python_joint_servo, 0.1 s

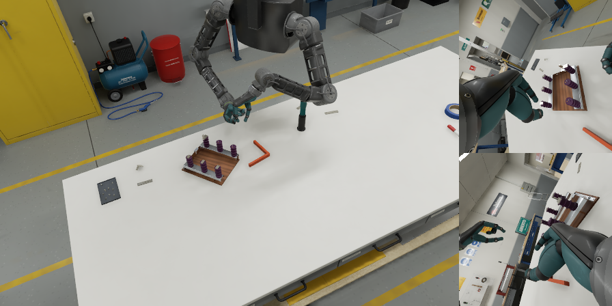R joints 13 35 -75 98 63 33 69, 368 55 149, 10 97 23, 99 -7 -16, 32, tips 15 14 124, 15 79 125, 7 44 74, -10 41 66. L joints 18 34 -20 126 37 -80 -18, 509 175 284, 31 17 -93, -62 78 -7, 9, tips 15 -30 124, 15 -64 126, 6 -44 74, -10 -40 66. Torso joints 423. Base. Camera 1504 922 1340, -53 -45 -71, -58 81 -8
right.servo_j([0.228, 0.612, -1.309, 1.711, 1.095, 0.580, 1.197])
right.gripper.move(0.032)
right.move_thumb(0.015, 0.014, 0.124)
right.move_index(0.015, 0.079, 0.125)
right.move_middle(0.007, 0.044, 0.074)
right.move_ring(-0.010, 0.041, 0.066)
left.servo_j([0.322, 0.594, -0.348, 2.207, 0.642, -1.399, -0.308])
left.gripper.move(0.009)
left.move_thumb(0.015, -0.030, 0.124)
left.move_index(0.015, -0.064, 0.126)
left.move_middle(0.006, -0.044, 0.074)
left.move_ring(-0.010, -0.040, 0.066)
torso.move(0.423)
base.move(0.000, 0.000, 0.000)

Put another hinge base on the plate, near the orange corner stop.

right.servo_j([0.228, 0.616, -1.308, 1.714, 1.097, 0.577, 1.197])
right.move_thumb(0.015, 0.015, 0.124)
right.move_middle(0.007, 0.043, 0.073)
left.servo_j([0.325, 0.591, -0.352, 2.206, 0.638, -1.401, -0.307])
left.move_index(0.016, -0.063, 0.126)
left.move_middle(0.006, -0.044, 0.073)
left.move_ring(-0.010, -0.041, 0.066)
base.move(-0.011, -0.020, 0.125)
